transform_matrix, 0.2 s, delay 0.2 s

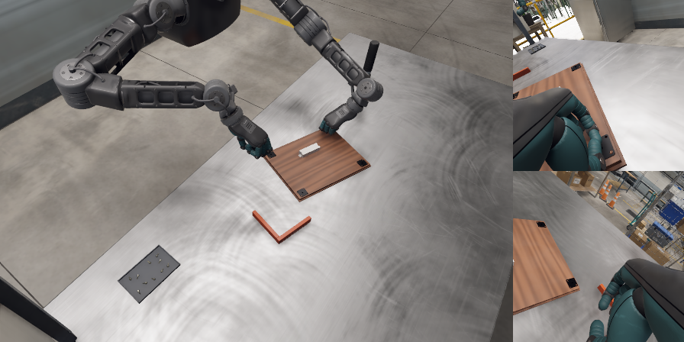R 472 -331 172, 0 0 -100, 99 17 0, 7, tips 18 31 107, 18 63 108, 6 44 74, -10 40 66. L 541 53 10, -19 8 -98, 40 91 0, 0, tips 17 -44 103, 20 -51 107, 6 -45 63, -11 -43 56. Base. Camera 903 -928 962, -37 53 -76, 81 58 0
right matrix: -0.169 0.986 0.001 0.472 0.986 0.169 0.002 -0.331 0.002 0.001 -1.000 0.172; gripper: 0.007; thumb: 0.018 0.031 0.107; index: 0.018 0.063 0.108; middle: 0.006 0.044 0.074; ring: -0.010 0.040 0.066
left matrix: -0.894 0.404 -0.193 0.541 0.396 0.915 0.083 0.053 0.211 -0.002 -0.978 0.010; gripper: 0.000; thumb: 0.017 -0.044 0.103; index: 0.020 -0.051 0.107; middle: 0.006 -0.045 0.063; ring: -0.011 -0.043 0.056
base: 0.000 0.000 0.000

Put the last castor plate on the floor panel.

right matrix: -0.169 0.986 0.001 0.471 0.986 0.169 0.003 -0.331 0.002 0.001 -1.000 0.172; index: 0.017 0.063 0.108
left matrix: -0.894 0.403 -0.195 0.542 0.395 0.915 0.085 0.055 0.212 -0.001 -0.977 0.008; gripper: 0.003; thumb: 0.017 -0.034 0.106; index: 0.018 -0.059 0.108; middle: 0.006 -0.044 0.072; ring: -0.010 -0.040 0.066
